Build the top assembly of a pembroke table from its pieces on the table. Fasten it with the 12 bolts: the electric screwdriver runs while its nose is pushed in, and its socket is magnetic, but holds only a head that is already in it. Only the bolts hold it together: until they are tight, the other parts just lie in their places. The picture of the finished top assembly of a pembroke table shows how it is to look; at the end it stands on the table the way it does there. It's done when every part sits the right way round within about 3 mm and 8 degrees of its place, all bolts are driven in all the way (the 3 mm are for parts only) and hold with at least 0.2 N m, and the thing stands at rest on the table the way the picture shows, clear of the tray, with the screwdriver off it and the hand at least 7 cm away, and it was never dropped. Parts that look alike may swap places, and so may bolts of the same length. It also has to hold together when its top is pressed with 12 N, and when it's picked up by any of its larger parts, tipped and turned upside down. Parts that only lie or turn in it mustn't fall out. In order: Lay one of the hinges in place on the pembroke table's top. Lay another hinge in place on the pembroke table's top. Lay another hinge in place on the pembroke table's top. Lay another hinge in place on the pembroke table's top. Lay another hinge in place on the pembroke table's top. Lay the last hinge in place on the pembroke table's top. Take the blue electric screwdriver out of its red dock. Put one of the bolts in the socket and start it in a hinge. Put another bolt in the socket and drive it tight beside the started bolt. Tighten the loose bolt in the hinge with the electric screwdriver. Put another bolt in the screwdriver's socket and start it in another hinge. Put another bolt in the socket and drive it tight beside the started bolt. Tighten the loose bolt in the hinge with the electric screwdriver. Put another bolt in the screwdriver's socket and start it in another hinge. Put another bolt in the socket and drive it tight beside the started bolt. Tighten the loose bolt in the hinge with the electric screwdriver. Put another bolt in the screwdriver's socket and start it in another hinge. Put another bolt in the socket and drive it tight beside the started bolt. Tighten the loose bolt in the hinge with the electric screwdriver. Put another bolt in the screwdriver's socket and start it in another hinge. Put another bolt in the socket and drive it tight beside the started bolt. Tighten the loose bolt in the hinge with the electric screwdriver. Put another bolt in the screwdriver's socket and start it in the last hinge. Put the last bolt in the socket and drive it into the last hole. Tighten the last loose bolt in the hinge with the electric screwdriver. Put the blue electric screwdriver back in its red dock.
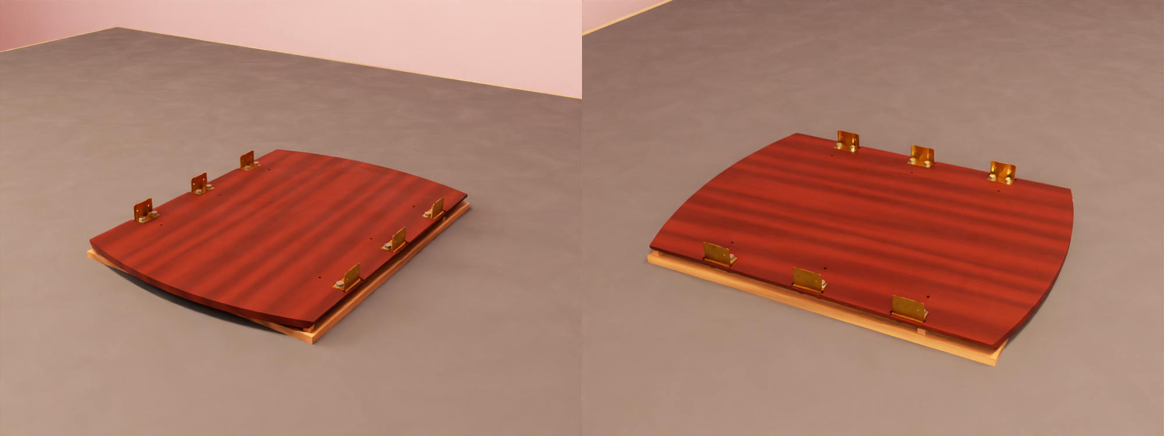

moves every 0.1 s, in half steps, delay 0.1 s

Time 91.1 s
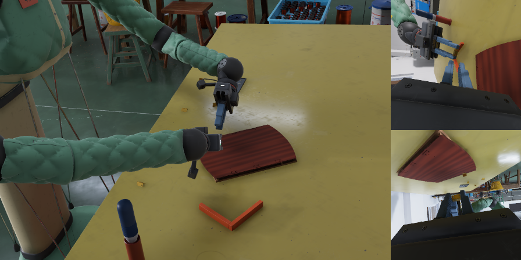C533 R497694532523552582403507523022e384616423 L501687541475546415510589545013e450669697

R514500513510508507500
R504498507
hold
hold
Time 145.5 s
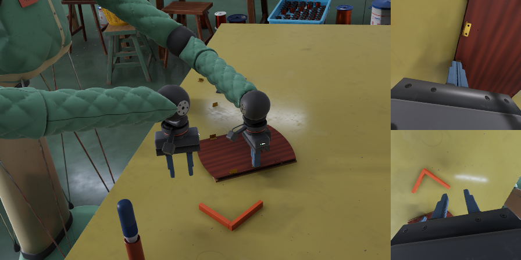C533 R476686483501600498400501493038e381583414 L529721533499600500470500596000e472654646

hold
L497498503
hold
hold
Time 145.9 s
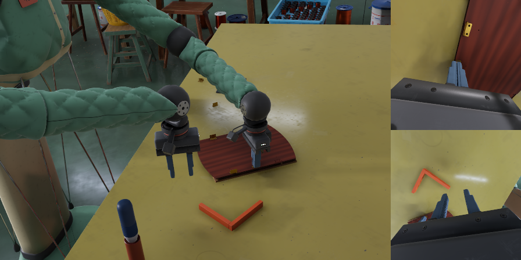C533 R476686483501600498400501493038e381583414 L529721533498600500471500596000e472654646

hold
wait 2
Le458544462
hold
hold
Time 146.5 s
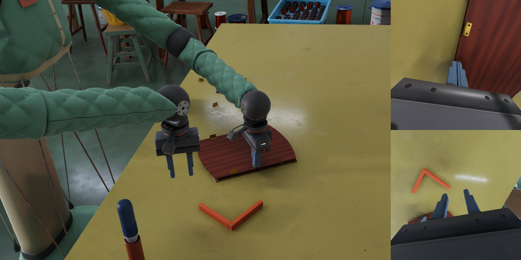C533 R476686483501600498400501493038e381583414 L530721533499600500471500596000e469657645

hold
hold
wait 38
L499498502500500500514
hold
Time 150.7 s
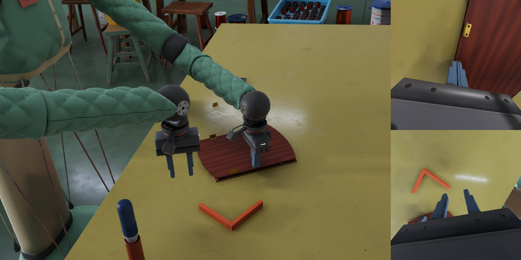C533 R476686483501600498400501493038e381583414 L529721533499600500470500596000e466660643

hold
L499498502
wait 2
L499494502
L499490502
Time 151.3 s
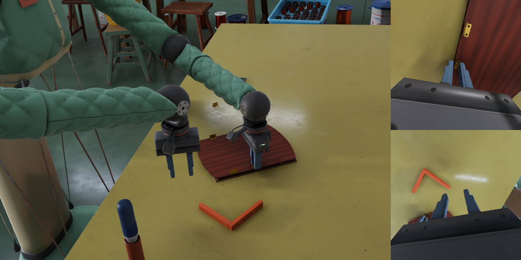C533 R476686483501600498400501493038e381583414 L529721533498600500470500596014e466660643

L499484502
L499480502
L501478502500500500516
L505474505
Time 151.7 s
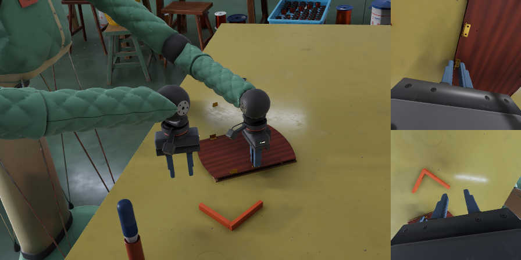C533 R476686483501600498400501493038e381583414 L529719533498600500470500596014e467659644

L510470506
L512468507
L510474506
L505482505
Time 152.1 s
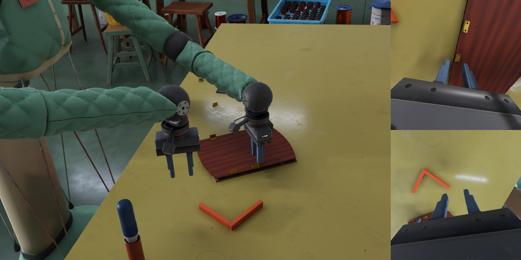C533 R476686483501600498400501493038e381583414 L531713534498600500470500596030e468657644

hold
hold
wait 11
L497496505499502498504
L494494516499506498500
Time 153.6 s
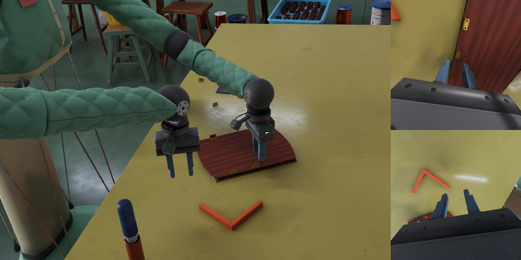C533 R476686483501600498400501493038e381583414 L532712534498600500470500596030e469657644

L491492534500510500500
L486488554500518500500
L479484572500526500500e506496565
L475480590500532500500
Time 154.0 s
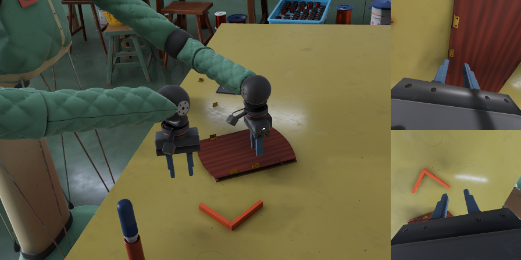C533 R476686483501600498400501493038e381583414 L530710540499600500478500598034e469658652

L473478597500536500500
L471478604501538502500
L469478604501538502504
L469480604501538502500e494480599
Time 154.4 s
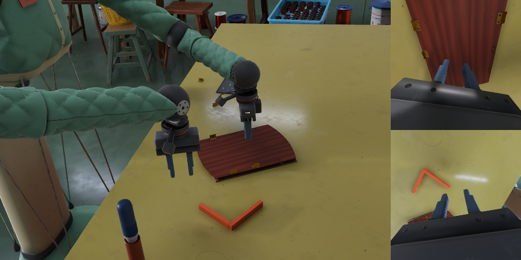C533 R476686483501600498400501493038e381583414 L525707560500600500504500600034e468657674

L469482606501538502500
L471484604501538502500
L469486606500538500500
L467486607498538501500
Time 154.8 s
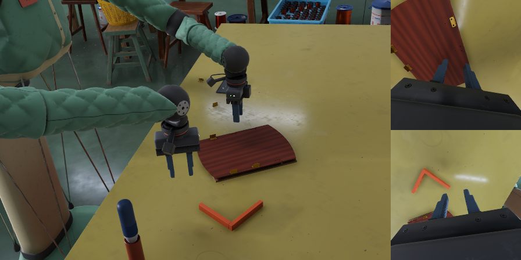C533 R476686483501600498400501493038e381583414 L518703582499600501531500595038e466652697

L467486605501538502500
L467488607501538502500
L467490605501538502500e475454590
L469490604500538500500
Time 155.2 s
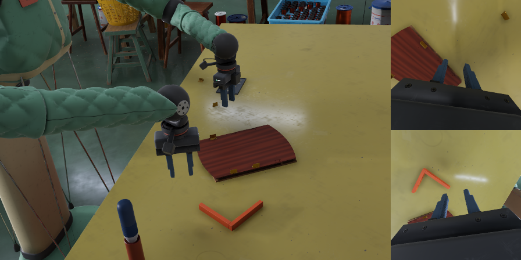C533 R476686483501600498400501493038e381583414 L512701605499600500557500582038e459645720

L471490606500538500500
L471494604501538502500
L470496602501538502500
L468498602500538500500
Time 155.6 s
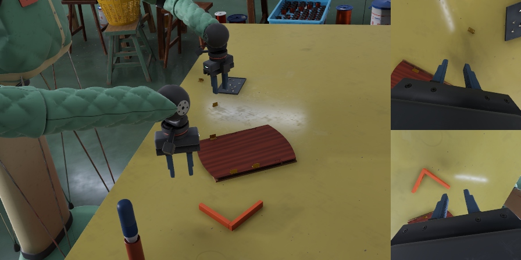C533 R476686483501600498400501493038e381583414 L505699627499600501578500563038e451633740

L469498604500538500500
L468498602500538500500
L469498604500538500500
L468498602500538500500
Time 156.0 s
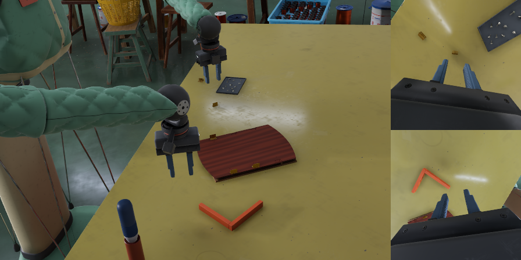C533 R476686483501600498400501493038e381583414 L499699649500600501592500538038e440620758

L468502602501536502500
L469502604500538500500
L470504600500538500500
L470504602500538500500
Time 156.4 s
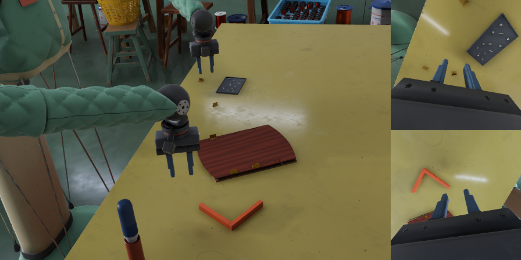C533 R476686483501600498400501493038e381583414 L493700671500600500599500511038e428604772

L470506595500536500500
L474506584500532500500
L476506569500526500500
L483502550502518499500
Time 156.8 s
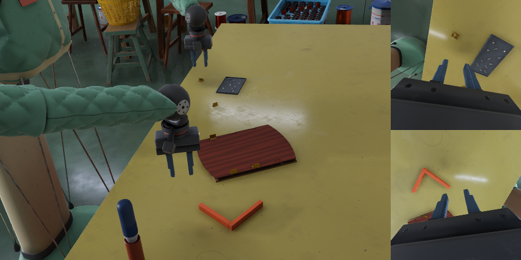C533 R476685483501600497400501493038e381583414 L487702692500600500599500484038e418588780

L490500532502512499500
L494498514
hold
hold
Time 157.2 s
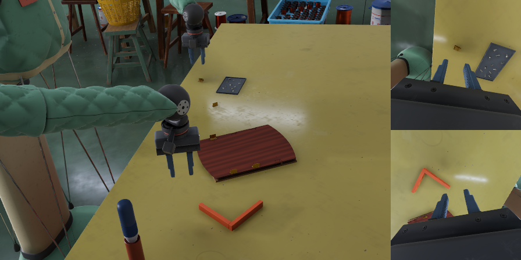C533 R476686483501600497400501493038e381583414 L485703700500600501597500474038e414583782

hold
hold
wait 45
L499504504500502500500
L503514510500506500500
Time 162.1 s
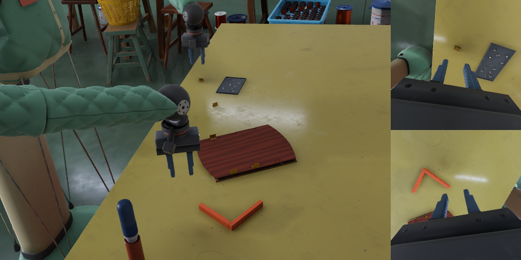C533 R476686483501600497400501493038e381583414 L485703700500600501597500474038e414583783

L504528515500510500500
L506544521500514500500
L507554525500516500500
L508554523500514500500
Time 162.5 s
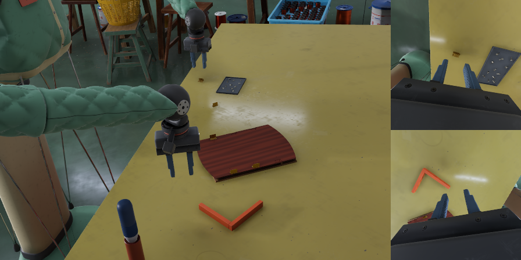C533 R476686483501600497400501493038e381583414 L487711704500600501594500466038e415585782

L504542515499508498500
L502528506499504498500
L498512501
L498502499
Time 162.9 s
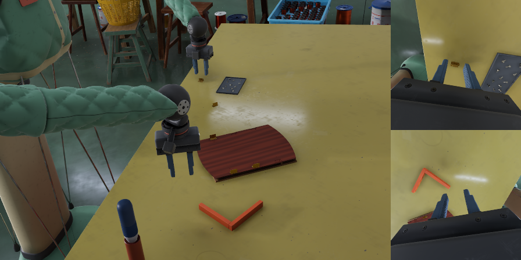C533 R476686483501600497400501493038e381583414 L488720707500600500592500461038e416590781

hold
hold
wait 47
L498502499
L498506499
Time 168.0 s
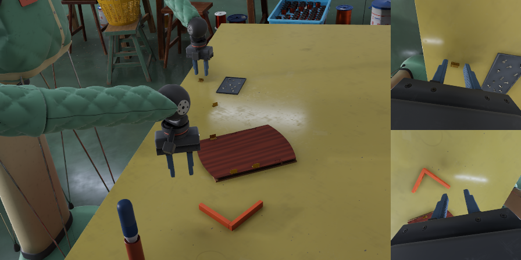C533 R476686483501600497400501493038e381583414 L488720707500600500592500461038e416590781

L498514499502502499500
L498520499
L498520499
L498512501
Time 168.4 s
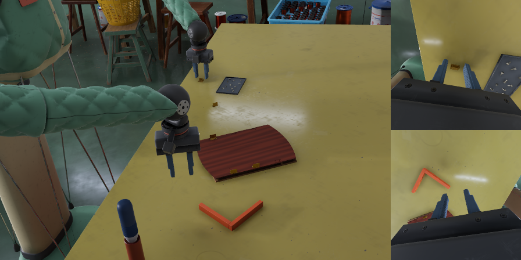C533 R476686483501600497400501493038e381583414 L488724707500600501592500460038e417593780

L498506499
L498500499
hold
L498496499500500500462
L498496499
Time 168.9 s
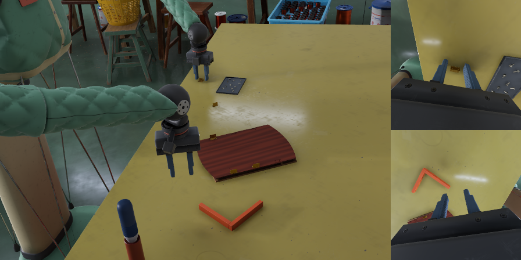C533 R476686483501600497400501493038e381583414 L488726707500600501592500460038e417594780

hold
hold
hold
hold
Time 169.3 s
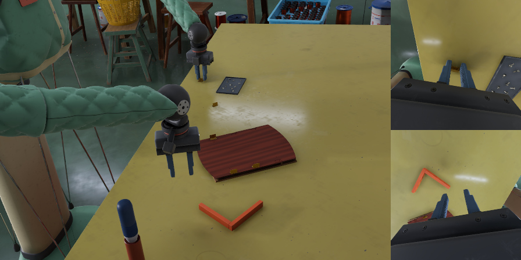C533 R476686483501600497400501493038e381583414 L488726707500600501592500460022e417594780

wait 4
L498494499
L498484499
L498474499
L498472501
L498474501
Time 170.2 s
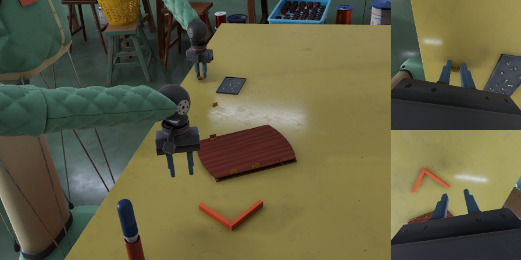C533 R476686483501600497400501493038e381583414 L488723707500600501592500460022e417593780

L498484499
hold
hold
hold
hold
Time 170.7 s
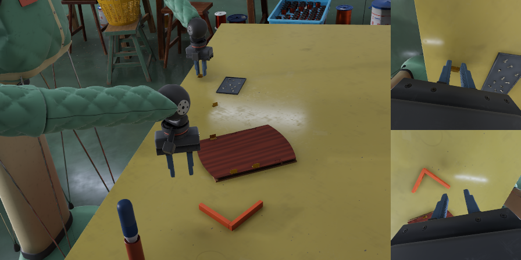C533 R476686483501600497400501493038e381583414 L488720707500600501592500460022e416591781

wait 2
R499496502502502499495 L498494499
R503494512504508499500 L500490494498500501500
R507490527506514498490 L504482484496500501500
R515486548510524499500 L508474469492498502500
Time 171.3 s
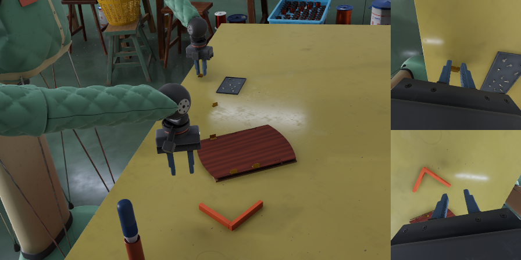C533 R476685485501600499400501497028e381584414 L488719706500600500592500460022e416590781

R523482568516536498495 L515464450490498503500
R530480585520544499500 L520460428485498504500e527522484
R534478594523550500495 L523456413481496505500
R538478599523552502500e554520529 L527456403479496506500
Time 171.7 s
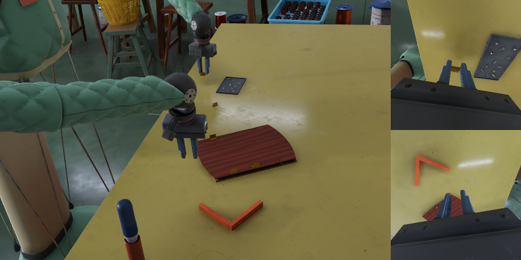C533 R482682501503599511403501524017e387587417 L492713694497600491592499462022e419592779

R536480600526552503495 L526458399479496508500
R534484601526550505500 L527460401479496506500
R534486601527550507500e553532533 L526464399477496506500
R535488602527550509500 L527466397477496506500
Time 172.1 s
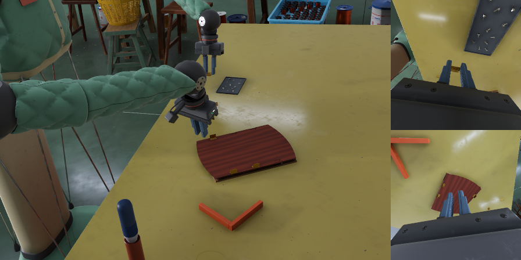C533 R490678523507596527419489558013e397591423 L498705673493597476594498465022e425599775

R536490600528550511500 L530470398477496508500
R536494600529550515500 L530472398477496508500e547552452
R536498600530548517500 L527476397477496508500
R537502602530546517500 L529478394477496506500
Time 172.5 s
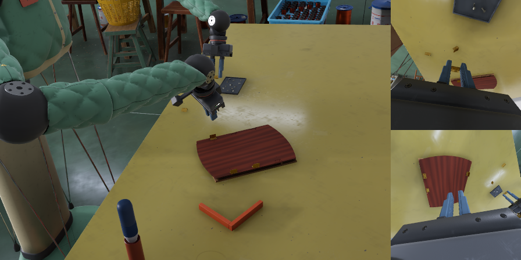C533 R498677545510590543447468579013e407598430 L505699650488591460595499468022e433609768

R535506598530544519500 L527482397477496508500
R536504600531544521500e548550555 L529482396477496508500
R535506598529542523500 L529484396477496508500
R534510599530542525500 L529486394477496508500e545560429
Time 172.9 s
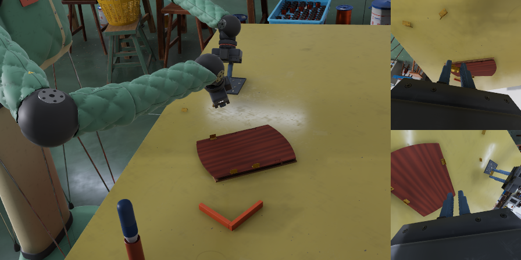C533 R506678568513581558481445581013e416608440 L512696628483582445596500471022e442621757

R532514593529538523500 L530488398479496508500
R530518585526532520500 L524494408481496505500
R524522572521524515500 L517498427483496505500
R516522558513516511500 L511498449488498503500
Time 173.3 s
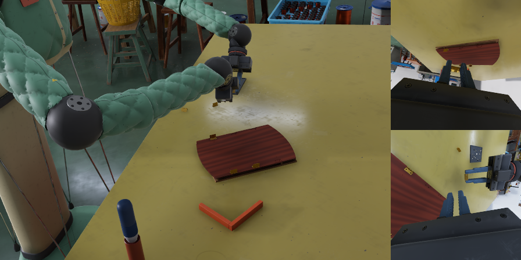C533 R514682587516570569511429570013e423619452 L518695608480572433596501473022e449632743

R512520542508510506500 L507496467492498502500
R506514523 L502496485
R503510512
R499502502
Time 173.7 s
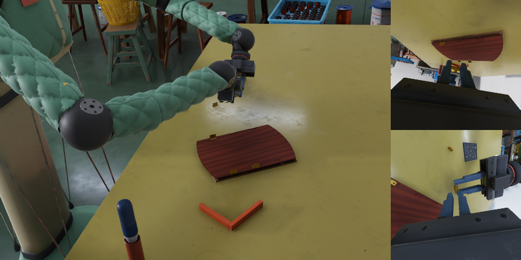C533 R517686596518568572519426565013e427625459 L519695602480568429597501474022e451637738

L498496499
hold
R498498499
hold
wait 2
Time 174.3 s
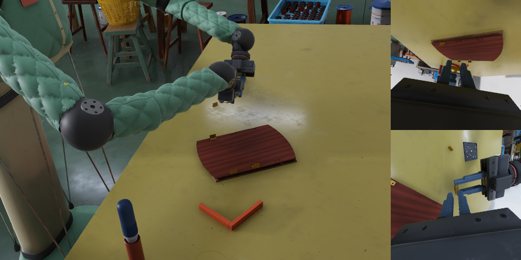C533 R517687596518568572519426565013e427625460 L519695602480568429597501474022e451637738

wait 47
R498500501
R497504505502500499500
R499510511
R500514516504500499500
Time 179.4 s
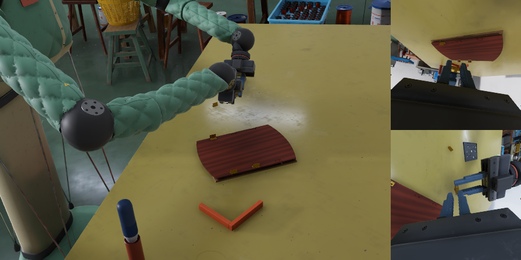C533 R517688597518567572518426564013e427626461 L519695602480568429597501474022e451637738

R501514518
R500512515501500498500
R500504508
hold
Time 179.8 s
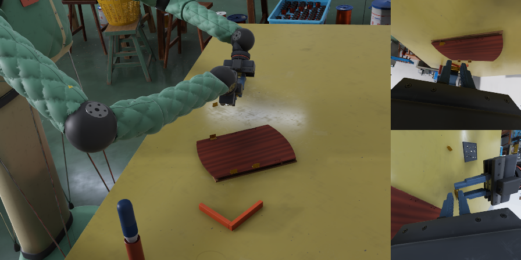C533 R518691600518566573518425563013e428629464 L519695602480568429597501474022e451637738

hold
R498496499500500500487
hold
hold
hold
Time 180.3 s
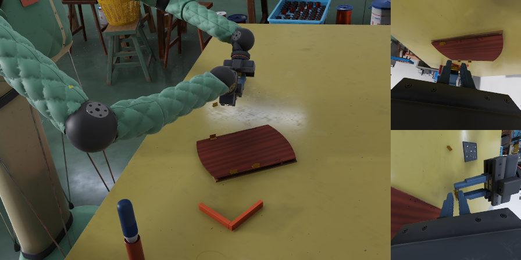C533 R518691600518566573518425563009e428629464 L519695602480568429597501474022e451637738

hold
hold
hold
hold
R498496499
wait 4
L498498499500500500516
hold
hold
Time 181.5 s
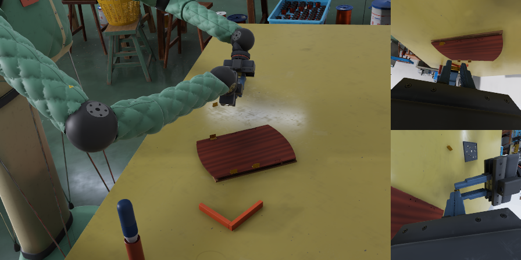C533 R518691600518566573518425564000e428629464 L519695602480568429597501474022e451637738

hold
hold
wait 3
L498494501
L499490504
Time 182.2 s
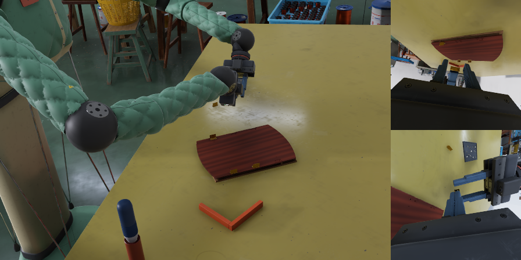C533 R518691600518566573518425563000e428629464 L519695602480568429597501474038e451637738

R497496497 L499486511502500499500
R495494491 L496482522506500498500
R499490480496498499500 L491480534512500497500
R506486463487496497500e513472496 L478484550523500494500e505458526
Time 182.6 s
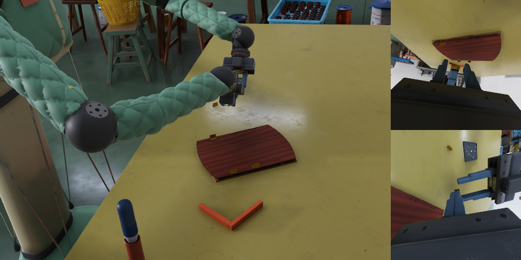C533 R518691600518566573518425563000e427629463 L520693605480569431597501474038e450635740

R516488446479492498500 L465492562535500490500
R525494427470486496500 L453504571546500487500
R534504414463482496500 L444518576554502485500
R542510403460478497500 L441528579558502484500
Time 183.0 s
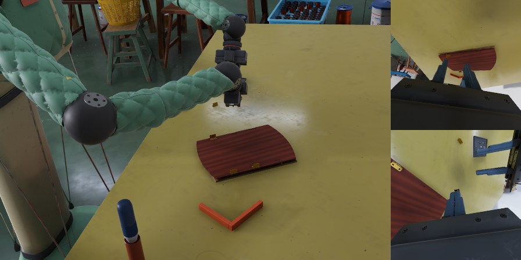C533 R521690589516576563512435575000e430621460 L513692618486585449597501475038e449624749

R543518399456476498500 L443534578556500485500
R543524401456476500500 L450534568550500486500
R540532406457478502500 L459530553540500489500
R542540403457476502500e543470544 L469524538531500493500
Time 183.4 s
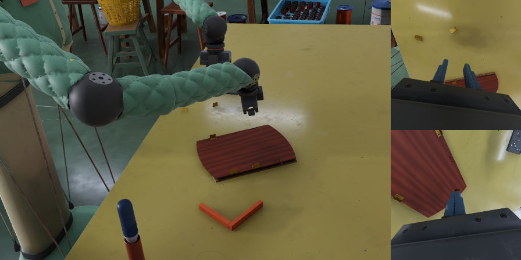C533 R530694568509591540497460592000e436610462 L502699634496599485597500475038e448618753

R538544406461476502500 L480514524520500497500
R536548411464478504500 L488506510
R531548425468480505500
R523544442474484505500
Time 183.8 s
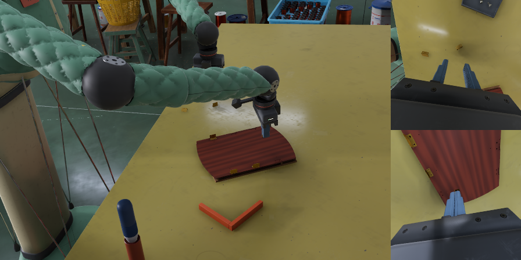C533 R540704548502599513481487597000e443604468 L498703640500600500597500475038e448619753

R515538458482490503500
R506528478490494501500
R499518490
hold
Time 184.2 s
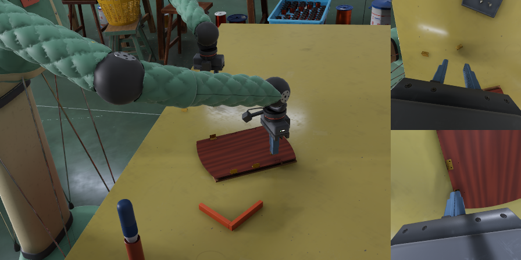C533 R544713538498600500472500596000e446606475 L498703640500600501597501475038e448619753

hold
hold
hold
hold
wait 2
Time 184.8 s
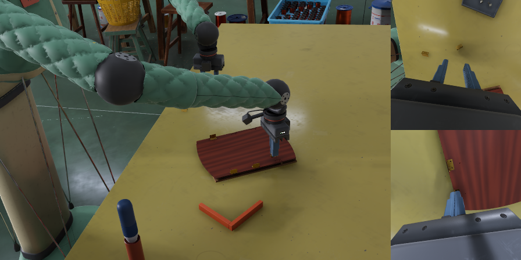C533 R544714538498600499472500596000e446606475 L498703640500600501597501475038e448619753

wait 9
R500498500
R502502499
R504506501
R504506501
R504506501498500501500
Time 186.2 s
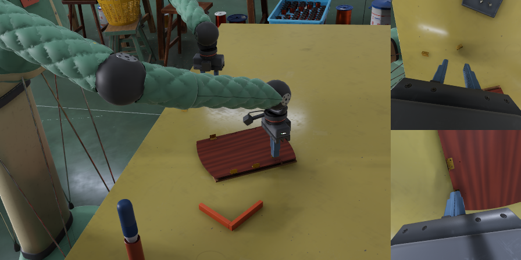C533 R545715538498600499472500596000e447607476 L498703640500600501597501475038e448619753

R504506499
R502506501
R502508499499500498500
R499508498
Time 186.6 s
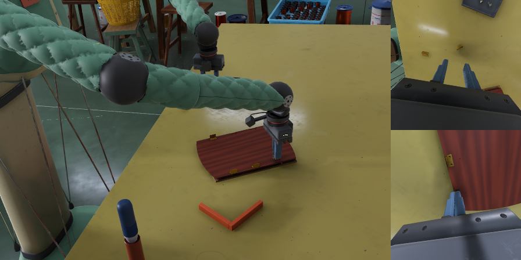C533 R546717538498600498472501596000e448608479 L498703640500600501597501475038e448619753

R498504499
R498502501
R498502501
hold
